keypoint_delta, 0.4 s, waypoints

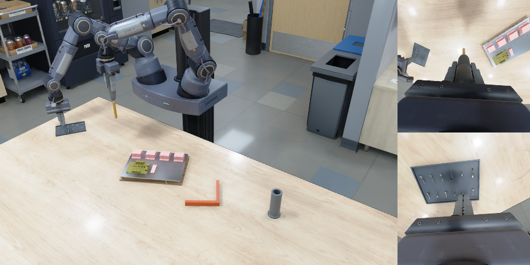R -716 978 1618, 1 100 1, -95 1 -31, 2. L -395 704 1460, -1 100 -1, 68 0 -73, 31. Base. Camera 1007, -1 54 84, 100 2 0

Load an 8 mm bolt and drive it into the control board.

R539473467564485496578492490 L500499500480500523522500477 B500500500
